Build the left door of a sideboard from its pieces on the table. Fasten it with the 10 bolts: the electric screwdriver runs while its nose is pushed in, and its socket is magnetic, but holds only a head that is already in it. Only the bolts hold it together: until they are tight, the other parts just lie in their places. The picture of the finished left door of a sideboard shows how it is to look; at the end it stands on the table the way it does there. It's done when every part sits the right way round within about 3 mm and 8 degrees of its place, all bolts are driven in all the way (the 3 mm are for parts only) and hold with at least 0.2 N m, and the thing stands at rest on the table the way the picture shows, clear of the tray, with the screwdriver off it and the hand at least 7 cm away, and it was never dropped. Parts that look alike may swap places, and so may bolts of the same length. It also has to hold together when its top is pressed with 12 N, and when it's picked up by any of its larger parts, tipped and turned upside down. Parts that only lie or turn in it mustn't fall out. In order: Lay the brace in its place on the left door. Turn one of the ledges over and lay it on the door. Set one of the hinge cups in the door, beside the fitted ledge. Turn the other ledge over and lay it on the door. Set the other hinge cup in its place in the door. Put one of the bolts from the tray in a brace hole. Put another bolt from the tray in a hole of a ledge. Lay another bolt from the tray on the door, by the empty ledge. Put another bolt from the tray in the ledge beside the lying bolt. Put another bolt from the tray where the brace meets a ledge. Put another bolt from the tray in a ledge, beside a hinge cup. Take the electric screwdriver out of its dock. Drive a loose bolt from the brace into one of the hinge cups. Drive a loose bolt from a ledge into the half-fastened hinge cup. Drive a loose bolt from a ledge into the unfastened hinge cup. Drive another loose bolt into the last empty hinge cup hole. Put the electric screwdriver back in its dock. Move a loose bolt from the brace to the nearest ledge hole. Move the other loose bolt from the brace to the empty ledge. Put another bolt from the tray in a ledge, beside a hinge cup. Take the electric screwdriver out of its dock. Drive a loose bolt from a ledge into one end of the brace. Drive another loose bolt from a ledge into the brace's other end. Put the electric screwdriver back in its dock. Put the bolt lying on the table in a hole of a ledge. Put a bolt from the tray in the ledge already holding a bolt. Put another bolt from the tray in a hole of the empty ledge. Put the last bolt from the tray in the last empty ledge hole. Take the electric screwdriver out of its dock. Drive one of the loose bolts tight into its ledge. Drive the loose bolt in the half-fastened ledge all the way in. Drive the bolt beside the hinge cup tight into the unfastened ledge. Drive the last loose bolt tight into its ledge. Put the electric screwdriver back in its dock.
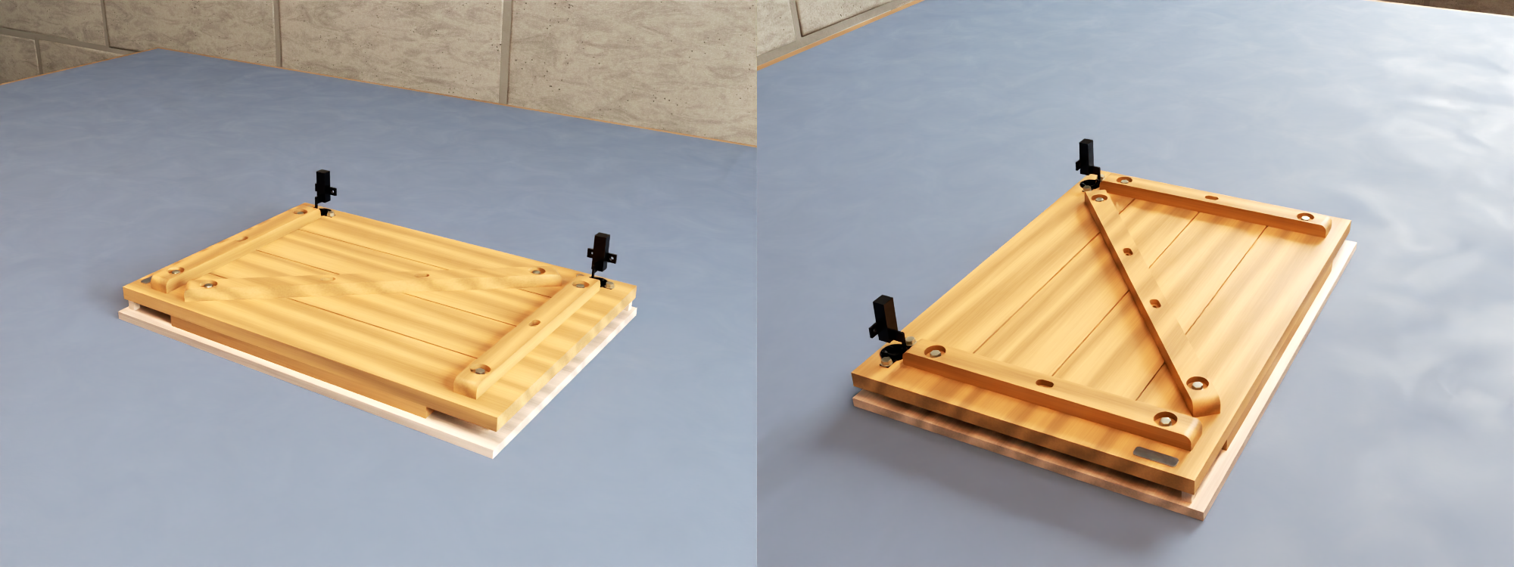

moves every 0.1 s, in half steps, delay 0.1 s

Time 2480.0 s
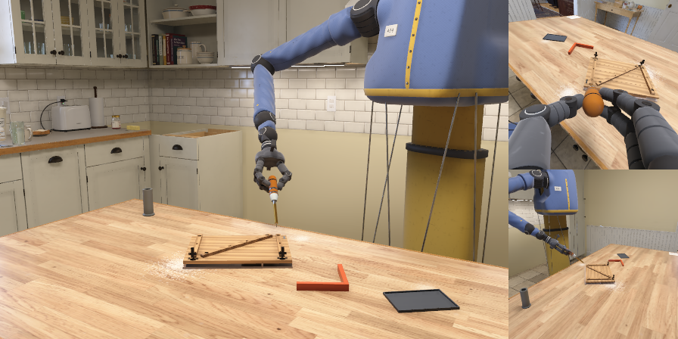C511 R517587648503556417401493491018t500475675i515519677m485513676e514478810

hold
hold
hold
hold
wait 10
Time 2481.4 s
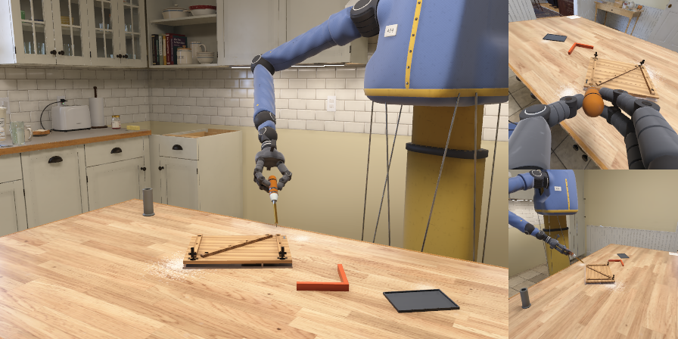C511 R517587648503556417401493491018t500475675i515519677m485513676e514478810

hold
hold
hold
hold
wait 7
